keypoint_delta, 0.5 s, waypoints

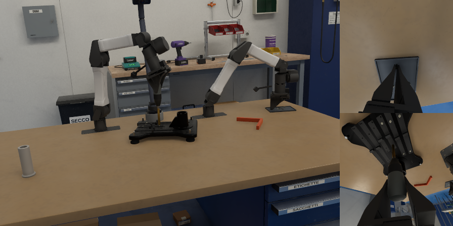R -78 277 1470, 37 92 -13, 32 1 95, 37. L 553 476 1757, 1 100 0, 27 0 96, 6. Camera 1251, -2 26 97, 100 6 0

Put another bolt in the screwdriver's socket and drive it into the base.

R496506502506498508500498489 L500500500499500494502500506
